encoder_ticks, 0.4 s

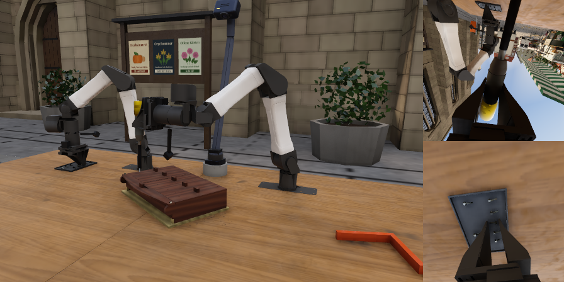R joints -66 10 118 52 90 -70, 137 -572 15, 0 1 -100, -8 100 1, 21. L joints 47 14 112 -38 36 0, 300 -154 229, -18 -98 2, 98 -18 2, 29. Camera 1119 433 368, -91 -37 -19, -38 93 1
1300,2166,3391,2639,3073,1248,21,2578,2210,3317,1615,2459,2053,29

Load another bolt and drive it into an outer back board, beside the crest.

1286,2153,3374,2640,3073,1401,18,2578,2210,3317,1615,2459,2053,24
